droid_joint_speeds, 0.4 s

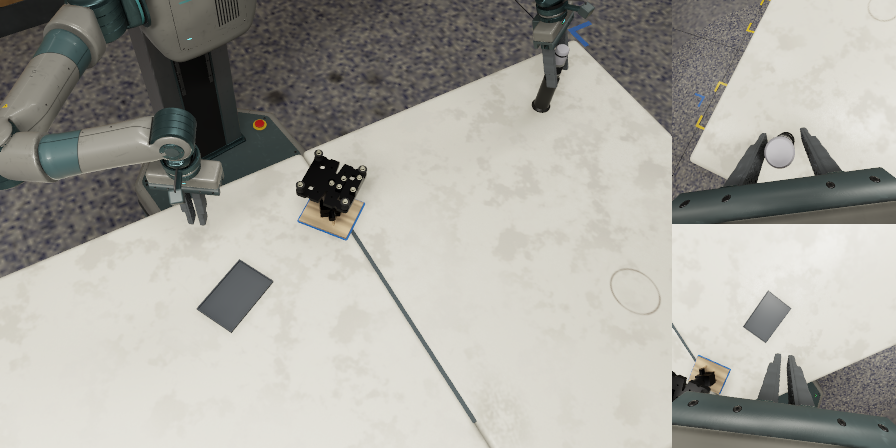R joints 98 51 -80 105 -81 104 -82, 573 -301 964, -1 0 -100, -67 -74 1, 12. L joints 93 70 -88 80 -101 77 -147, 674 640 886, 33 13 -94, 37 -93 0, 60. Torso joints 577. Base. Camera 1322 -526 2128, -42 32 -85, 59 81 1

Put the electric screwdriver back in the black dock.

[0.00, 0.00, 0.00, 0.00, 0.00, 0.00, 0.00, 0.91, 0.03, 0.05, 0.02, 0.10, 0.00, 0.06, 0.04, 0.53, 0.000, 0.000, 0.000, 0.000]
